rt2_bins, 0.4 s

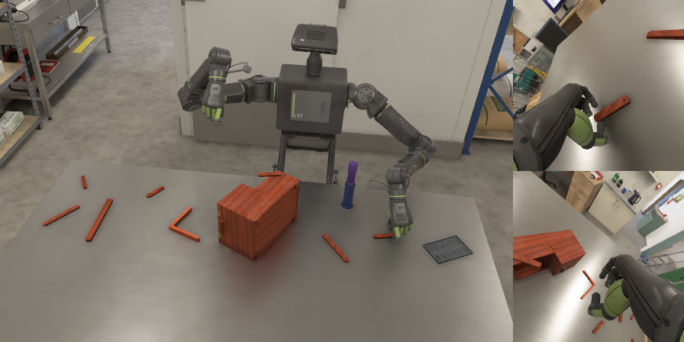R 449 -311 1139, -1 0 -100, 100 0 -1, 19, tips 17 23 106, 17 70 108, 6 44 74, -10 40 66, -22 39 60. L 541 346 767, 0 0 -100, -97 -23 0, 18, tips 17 -23 107, 17 -70 108, 6 -43 75, -10 -40 66, -21 -39 60. Base. Camera 1978 17 2090, -79 -10 -60, -14 99 1

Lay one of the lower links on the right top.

0 128 128 128 128 128 128 205 128 128 128 128 128 128 128 128 128 128 128 128 128 128 128 128 127 122 128 128 128 206 128 128 128 128 128 128 128 128 128 128 128 128 128 128 128 128 128 128
